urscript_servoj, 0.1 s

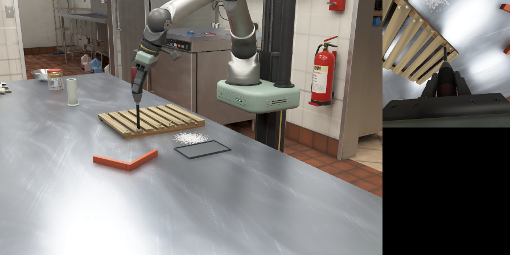R joints -47 46 -30 72 4 57 63, 646 261 167, 28 -21 -94, 62 78 1, 35. Torso joints 447. Base. Camera 1147 1540 455, -46 -84 -30, -88 48 0
servoj([-0.8160, 0.7959, -0.5289, 1.2650, 0.0639, 0.9923, 1.1023])
rq_move(173)
set_torso([0.447])
set_base([0.000, 0.000, 0.0000])

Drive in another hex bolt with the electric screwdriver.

servoj([-0.8140, 0.8013, -0.5268, 1.2649, 0.0663, 0.9904, 1.1025])
rq_move(196)
